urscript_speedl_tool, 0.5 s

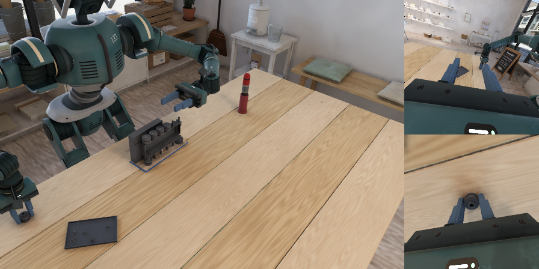R -516 836 667, 0 100 0, -66 0 -75, 31. L -78 570 927, -66 0 -75, -75 0 66, 50. Base. Camera 850, 3 60 80, 100 -4 0

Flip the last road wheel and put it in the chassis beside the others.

speedl(in_tool([0.000, 0.000, -0.025, 0.00, 0.00, 0.00]), a=5) # right
rq_move(208) # right
speedl(in_tool([0.000, 0.000, 0.000, 0.00, 0.00, 0.00]), a=5) # left
rq_move(139) # left
set_base([0.000, 0.000, 0.000])
